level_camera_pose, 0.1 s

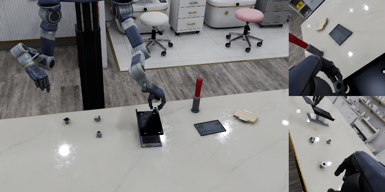R -511 986 1475, 14 98 -11, 77 -18 -61, 18, tips 15 24 125, 15 70 125, 6 44 74, -10 40 66, -21 39 59. L 80 1031 1390, -8 100 0, -99 -8 -13, 22, tips 15 -29 124, 24 -65 125, 6 -66 125, -10 -43 56, -22 -42 51. Base. Camera 1149, 1 57 82, 100 -2 0
R372747619514598489577482439018t500500500i500500500m500500500r500500500l500500500 L520758598492600500401492487022t500500500i500500500m500500500r500500500l500500500 B500500500

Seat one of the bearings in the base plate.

Ri501500500 L520758597483599498402483487007t502485496i499508497m500506498r499500500l501501501
